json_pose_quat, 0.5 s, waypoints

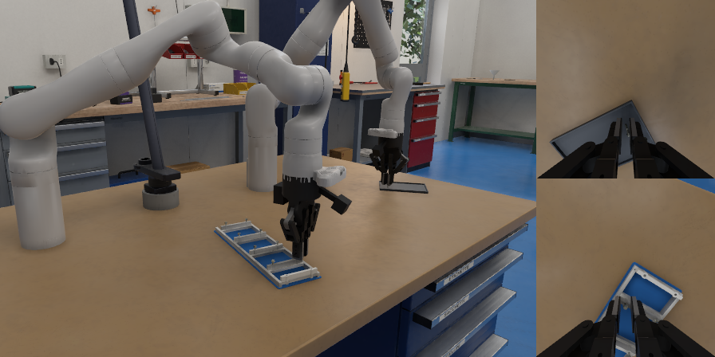R 534 11 51, 0 0 -100, 30 -95 0, 14. L 327 628 40, 0 0 -100, -99 -13 0, 10. Camera 1093 -584 408, -71 65 -26, 67 74 1
{"right": {"position": [0.534, 0.011, 0.051], "rotation": [0.001, -0.988, -0.154, -0.002], "gripper": 0.014}, "left": {"position": [0.327, 0.628, 0.040], "rotation": [0.000, 0.752, -0.660, 0.001], "gripper": 0.010}}

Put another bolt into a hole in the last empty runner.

{"right": {"position": [0.529, 0.005, 0.068], "rotation": [0.001, -0.984, -0.178, -0.002]}, "left": {"position": [0.328, 0.627, 0.058], "rotation": [0.000, 0.804, -0.595, 0.001]}}
